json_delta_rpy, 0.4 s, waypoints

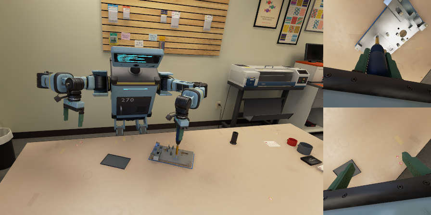R 454 -382 232, 12 -12 -98, -71 -70 0, 110. L 593 198 172, 1 -1 -100, -100 -1 -1, 34. Base. Camera 1467 -184 731, -89 27 -38, 26 96 7

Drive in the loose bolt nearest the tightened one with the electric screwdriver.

{"right": {"position": {"x": -0.2, "y": -0.1, "z": 0.1}}, "left": {"position": {"x": 0.1, "y": 0.0, "z": -1.3}, "rotation": {"roll": 0.1, "pitch": 0.1, "yaw": 0.0}, "grip": 0.00}}
